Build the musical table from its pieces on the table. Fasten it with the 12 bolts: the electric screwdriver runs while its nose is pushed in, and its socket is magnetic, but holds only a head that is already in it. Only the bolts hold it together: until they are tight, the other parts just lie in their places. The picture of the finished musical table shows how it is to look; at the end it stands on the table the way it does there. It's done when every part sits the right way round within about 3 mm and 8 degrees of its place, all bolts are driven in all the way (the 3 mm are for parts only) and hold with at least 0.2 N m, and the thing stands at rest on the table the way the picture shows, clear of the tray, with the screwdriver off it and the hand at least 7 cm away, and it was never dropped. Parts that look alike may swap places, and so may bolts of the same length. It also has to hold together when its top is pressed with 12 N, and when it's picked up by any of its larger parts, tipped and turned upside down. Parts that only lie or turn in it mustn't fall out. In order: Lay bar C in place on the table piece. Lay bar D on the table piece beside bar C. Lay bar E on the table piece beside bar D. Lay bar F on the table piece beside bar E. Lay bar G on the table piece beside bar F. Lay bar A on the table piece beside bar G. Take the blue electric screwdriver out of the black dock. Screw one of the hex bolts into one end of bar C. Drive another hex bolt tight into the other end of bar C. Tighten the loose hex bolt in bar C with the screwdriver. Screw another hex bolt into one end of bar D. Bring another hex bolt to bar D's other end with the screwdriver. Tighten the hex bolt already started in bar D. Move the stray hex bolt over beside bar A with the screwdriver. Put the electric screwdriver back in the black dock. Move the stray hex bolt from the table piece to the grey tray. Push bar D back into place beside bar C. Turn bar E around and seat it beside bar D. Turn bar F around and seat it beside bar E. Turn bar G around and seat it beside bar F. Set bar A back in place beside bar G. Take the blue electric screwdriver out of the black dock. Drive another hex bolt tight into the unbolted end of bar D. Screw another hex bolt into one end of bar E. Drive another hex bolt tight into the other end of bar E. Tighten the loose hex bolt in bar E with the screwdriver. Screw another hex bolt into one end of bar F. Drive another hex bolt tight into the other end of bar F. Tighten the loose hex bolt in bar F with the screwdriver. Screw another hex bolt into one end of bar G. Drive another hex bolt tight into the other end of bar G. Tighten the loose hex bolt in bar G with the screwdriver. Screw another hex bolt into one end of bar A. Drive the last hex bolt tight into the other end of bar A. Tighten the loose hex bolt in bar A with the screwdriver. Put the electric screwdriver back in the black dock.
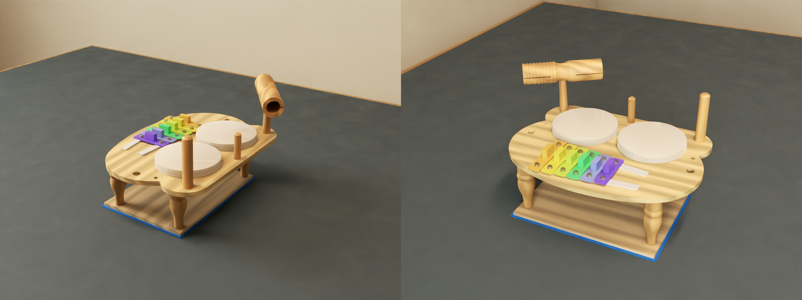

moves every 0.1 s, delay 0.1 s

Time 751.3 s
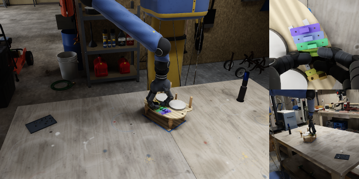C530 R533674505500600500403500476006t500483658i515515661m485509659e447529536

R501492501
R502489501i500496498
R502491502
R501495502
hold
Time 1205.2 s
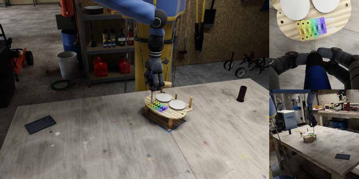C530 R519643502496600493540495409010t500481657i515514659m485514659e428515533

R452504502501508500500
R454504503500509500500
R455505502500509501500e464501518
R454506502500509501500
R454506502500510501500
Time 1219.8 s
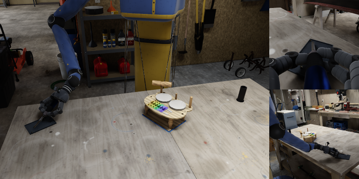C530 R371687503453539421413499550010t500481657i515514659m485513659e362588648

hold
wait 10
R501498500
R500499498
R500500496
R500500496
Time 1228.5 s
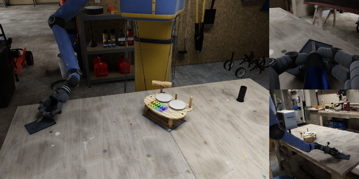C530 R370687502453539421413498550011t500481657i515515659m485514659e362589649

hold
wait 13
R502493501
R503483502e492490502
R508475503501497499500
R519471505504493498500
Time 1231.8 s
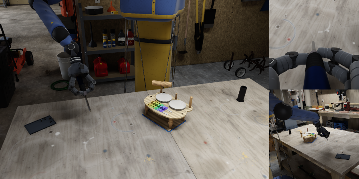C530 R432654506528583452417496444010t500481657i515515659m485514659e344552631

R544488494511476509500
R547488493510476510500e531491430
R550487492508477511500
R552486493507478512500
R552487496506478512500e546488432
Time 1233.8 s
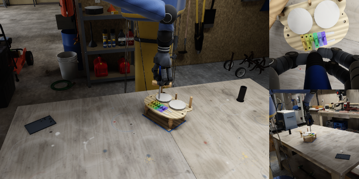C530 R534640509495600495543497410010t500481657i515515659m485514659e439515530

R501505502
hold
R501498501
hold
hold
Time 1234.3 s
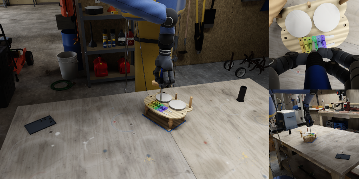C530 R535643510497600494544496410010t500481657i515515659m485514659e440517530

hold
hold
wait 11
R502500500
R503502500
R503504500
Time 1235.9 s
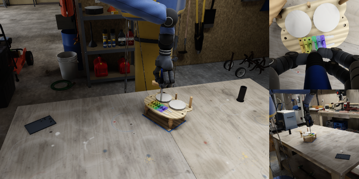C530 R536644509497600494543496410010t500481657i515515659m485514659e440517530

R504504499
R504503499
R503503500
R502503501
R502503501
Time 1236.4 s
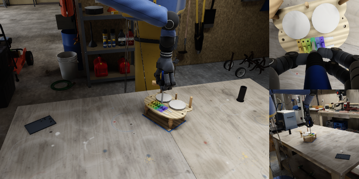C530 R537647509497600494543496410010t500481657i515515659m485514659e442519530

R502503501
R502503501
R501502501
R501501501m500490495
R501500501
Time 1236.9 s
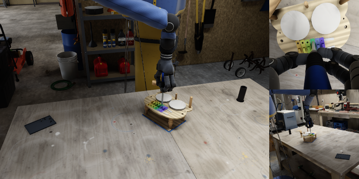C530 R537649509497600494543496410010t500481657i515515659m485514659e443521530

R501500501
hold
R501498501
R501497501
hold
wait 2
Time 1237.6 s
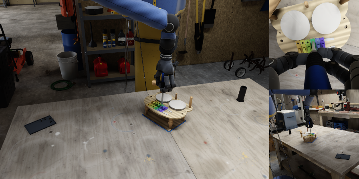C530 R537649509497600494543496410010t500481657i515515659m485514659e443521530

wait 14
R502498500
R502498501
R502499502
hold
R501500501
R500500501
hold
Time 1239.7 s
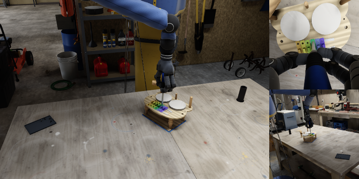C530 R537650509497600494543496410010t500481657i515515659m485514659e443522530

R500500500
hold
hold
R501499500
hold
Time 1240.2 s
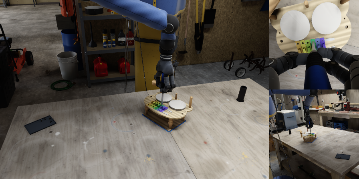C530 R537650509497600494543496410010t500481657i515515659m485514659e443522530

R502499501
R502499501500499501500
hold
R501498501500500500500
hold
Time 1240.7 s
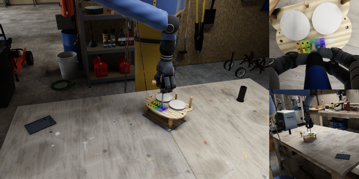C530 R537650509496600494544496410010t500481657i515515659m485514659e443522530

Re486555515
hold
hold
hold
hold
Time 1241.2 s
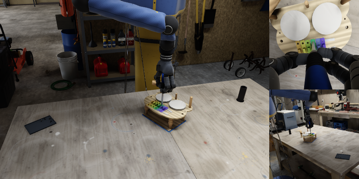C530 R537650509497600494544496410010t500482657i515515659m485514659e439536534

hold
hold
hold
hold
hold
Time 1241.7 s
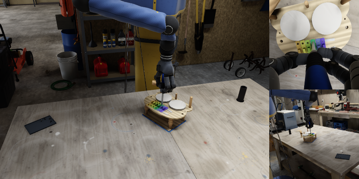C530 R537650509497600494544496410010t500482657i515515659m485514659e439536534

hold
hold
hold
hold
hold
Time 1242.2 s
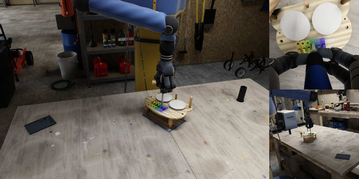C530 R537650509497600494544496410010t500482657i515515659m485514659e439536534

hold
Re502493498
R500498501e503487496
Rt500515490e503486496
R501499501e503489497
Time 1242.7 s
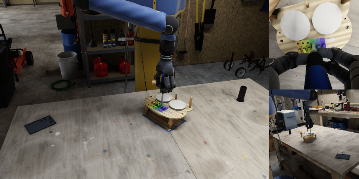C530 R537650509497600494544496410010t500482657i515515659m485514659e440533533

R501500501e504490497
R500501500e504490497
R500503500e504490497
R500504501
R500504500
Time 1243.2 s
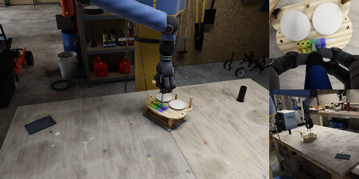C530 R537651509497600494544496410010t500482657i515515659m485513659e442526531

R501504500e503501500
R501503501
R501502502
hold
R500502502
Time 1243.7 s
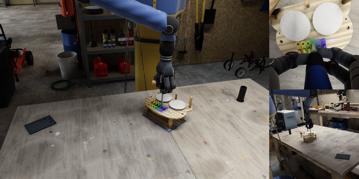C530 R537651509497600494544496410010t500482657i515515659m485513659e442525531

hold
R500502501
R500502500
hold
R501502500
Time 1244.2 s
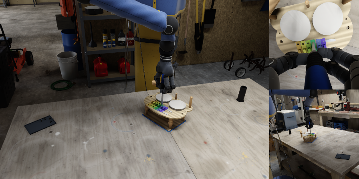C530 R537651509497600494544496410010t500482657i515515659m485513659e442526531

hold
R501502501
hold
hold
hold
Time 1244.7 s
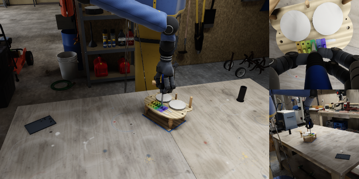C530 R537652509497600494544497410010t500482657i515515659m485513659e442526531

hold
hold
hold
hold
hold
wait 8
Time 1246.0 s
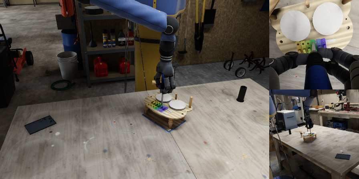C530 R537652509497600494544496410010t500482657i515515659m485513659e442526531

hold
R501502501
R501503501
hold
R501503501
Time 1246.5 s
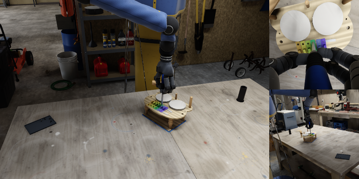C530 R537652509497600494544496410010t500482657i515515659m485513659e442526531

hold
R501503501
hold
R501503501
hold
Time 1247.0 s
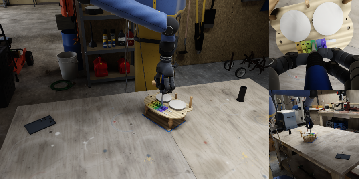C530 R537652509497600494544496410010t500482657i515515659m485513659e442526531

R501503501
hold
hold
R501503500
hold
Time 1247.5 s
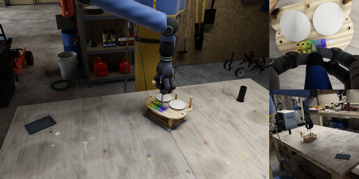C530 R537652509497600494544496410010t500481657i515515659m485514659e442526531

R501503501
hold
hold
hold
hold
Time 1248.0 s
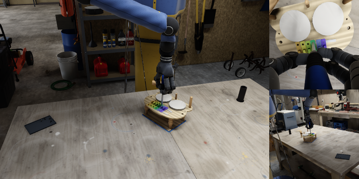C530 R537653509497600494544497410010t500481657i515515659m485514659e442526531

hold
hold
hold
hold
R501502502
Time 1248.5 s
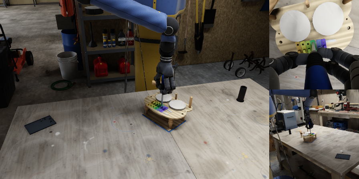C530 R537653509497600494544496410010t500481657i515515659m485514659e442526531

R502500504
R502499505
R503499505m500491496
R502499504i500486493
R502498503
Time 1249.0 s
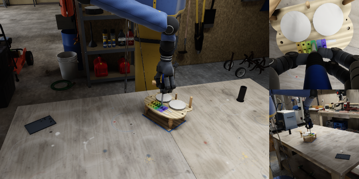C530 R538652510496600494544496410010t500482657i515515659m485513659e442526531

R501498503
R501496502
R501495502e502495499
R501494502e504490497
hold
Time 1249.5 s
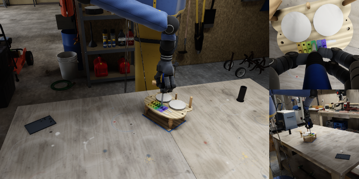C530 R538651511496600494544496410010t500482657i515515659m485514659e442525531

hold
R501498500
hold
hold
Ri500486492
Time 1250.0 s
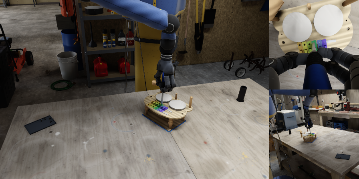C530 R538650511497600494544496410010t500482657i515515659m485514659e443523530

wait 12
R501494500
R500489500
R495487495501500499500e491491501
R488489489502500498500
R482493484502500498500
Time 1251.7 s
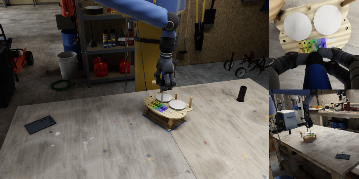C530 R537647510497600495544496410010t500482657i515515659m485514659e441520530

R478498483501500498500
R482503486501500498500
R493508494
R499508498
R502505501e502502500
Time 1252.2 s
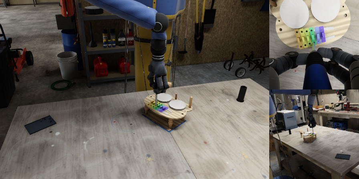C530 R528648502501600497544497410010t500482657i515515659m485514659e432521533

hold
R501499501
hold
hold
hold
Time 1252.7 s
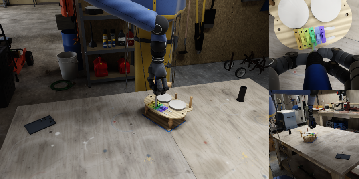C530 R528650502500600497544497410010t500482657i515515659m485513659e432521533

hold
hold
hold
hold
Rm500492497
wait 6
R502499500
R502501500
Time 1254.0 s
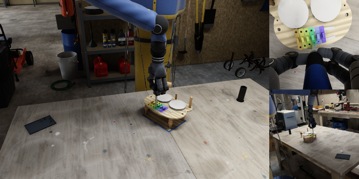C530 R528650502500600497544497410010t500482657i515515659m485514659e433521533

R502503500
R501504500
R501503500
R501504500
hold
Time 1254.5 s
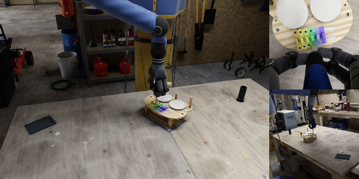C530 R528651502501600497544497410010t500482657i515515659m485514659e433522533

hold
hold
R501501501
R501502501
hold
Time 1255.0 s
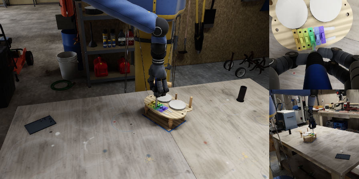C530 R528652502501600497544497410010t500482657i515515659m485514659e433523533

R501502501
R501502501
hold
R501502501
R501503501
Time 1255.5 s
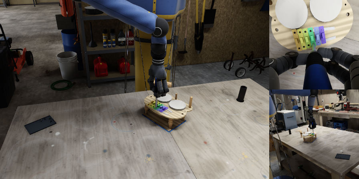C530 R528652502501600497544497410010t500481657i515515659m485514659e433523533

hold
hold
hold
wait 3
Re484572522
R501501502
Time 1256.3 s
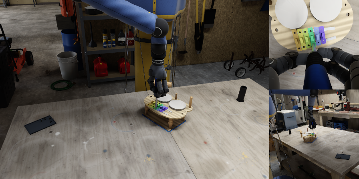C530 R528652502500600497544497410011t500481657i515515659m485514659e433523533

R498501503i500485491e491537512
R499500503e499498500
R501499503e502487496
R501499504e502488496
R501498503e503488496
